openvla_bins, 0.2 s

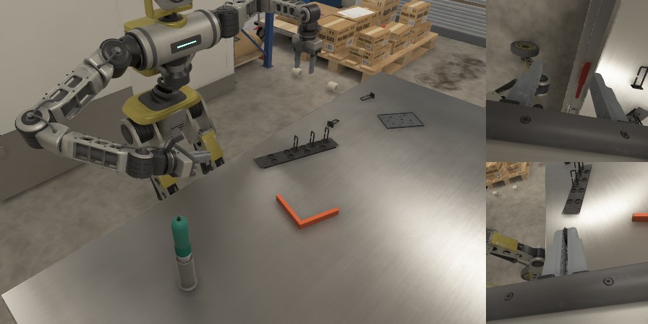R -106 -17 1113, 68 -11 73, 68 45 -57, 4. L 241 -372 1565, 0 79 62, 69 45 -57, 60. Base. Camera 1590, 0 -78 -62

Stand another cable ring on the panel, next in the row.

128 128 128 128 128 128 0 128 128 129 128 128 128 140 151 128 128
